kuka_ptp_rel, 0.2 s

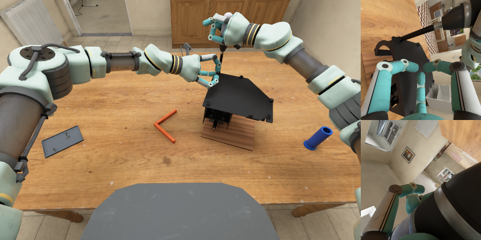R joints 73 36 -61 75 -57 30 17, 724 -90 379, 57 82 -1, -81 56 -14, 2, tips 0 0 136, -5 -3 83, 13 -16 80. L joints 91 15 -108 71 -12 27 -85, 622 -142 246, 17 -93 -34, 21 -30 93, 13, tips 0 15 132, 12 -7 132, -12 -7 133. Torso joints 347. Base. Camera 104 -2 616, 63 -1 -77, -1 -100 0

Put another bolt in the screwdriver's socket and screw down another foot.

R: PTP_REL {A1 0.08, A2 -0.02, A3 -0.02, A4 -0.05, A5 -0.01, A6 0.04, A7 0.02}
R: GRIP(3.7)
R: SET_index({index_x 0.5, index_y 0.0, index_z 1.0})
R: SET_middle({middle_x -1.0, middle_y -0.5, middle_z -0.5})
L: PTP_REL {A1 0.02, A2 0.03, A3 0.00, A4 0.09, A5 0.01, A6 -0.06, A7 0.02}
L: GRIP(13.1)
